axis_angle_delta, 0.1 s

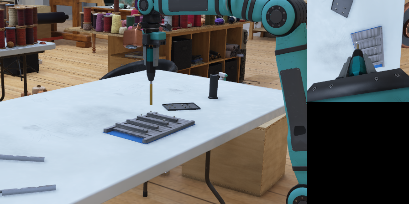R 760 -82 232, -2 0 -100, -100 6 2, 33. Base. Camera -322 1526 572, 54 -81 -25, -83 -56 2

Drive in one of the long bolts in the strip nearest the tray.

position: 0.0 0.1 -1.3; rotation: 0.99 -0.13 0.04 0.3; gripper: 2.3
base: 0.0 0.0 0.0
